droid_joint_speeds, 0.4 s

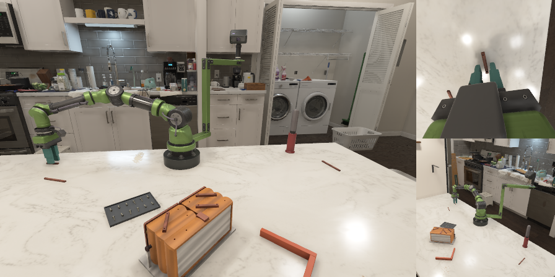R joints -22 -71 -129 50 -76 91 -2, -438 -387 24, 0 0 -100, -58 81 0, 21. Camera 634 -599 417, -59 74 -33, 78 62 0

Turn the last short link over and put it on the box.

[0.01, -0.03, 0.00, 0.01, 0.00, -0.04, 0.02, 0.78]
